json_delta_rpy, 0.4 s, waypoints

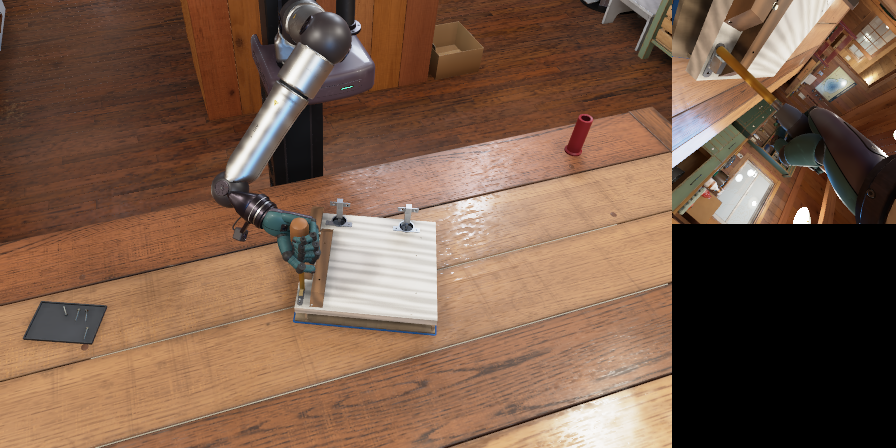R 687 -167 198, 100 -1 -7, -1 97 -24, 0, tips 35 63 103, 20 37 69, 5 34 71, -9 28 70, -20 27 69. Base. Camera 1362 -339 1087, -64 21 -74, 31 95 1

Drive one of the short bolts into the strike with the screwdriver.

{"arm": {"position": {"x": -0.9, "y": 0.7, "z": -2.7}, "rotation": {"roll": -0.1, "pitch": -0.3, "yaw": 0.0}, "thumb": {"thumb_x": -0.7, "thumb_y": 2.0, "thumb_z": -1.2}, "index": {"index_x": 0.3, "index_y": 8.0, "index_z": -12.0}, "middle": {"middle_x": -1.1, "middle_y": 8.0, "middle_z": -15.0}, "ring": {"ring_x": -1.3, "ring_y": 13.9, "ring_z": -21.0}, "little": {"little_x": -2.7, "little_y": 13.4, "little_z": -22.5}}}
